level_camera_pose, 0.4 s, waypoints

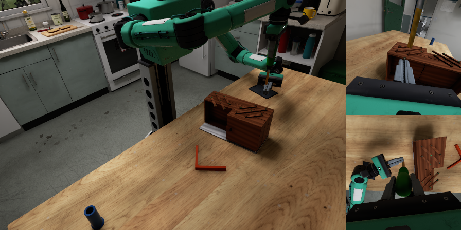R 380 397 880, 0 100 0, -60 0 -80, 34. L 388 592 887, -48 13 -87, -88 0 48, 2. Base. Camera 1544, -6 61 79, 100 10 0
R595599470500600500440500420034 L597648472452513413412500548002 B500500500

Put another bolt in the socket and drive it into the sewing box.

R595601470500600500439500420000 L597648472452513413412500548000
